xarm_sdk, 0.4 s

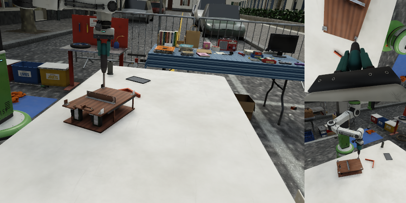R 674 -124 1020, 0 0 -100, -98 -21 0, 33. Base. Camera 1051 -1331 1266, -9 93 -36, 99 13 7
arm.set_servo_cartesian([674.0, -124.5, 1020.2, 179.8, 0.0, -78.2])
arm.set_gripper_position(296)
base.move(0.0, 0.0, 0.0)

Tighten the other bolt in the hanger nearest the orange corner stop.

arm.set_servo_cartesian([674.1, -125.9, 1020.9, 180.0, 0.1, -34.9])
arm.set_gripper_position(0)
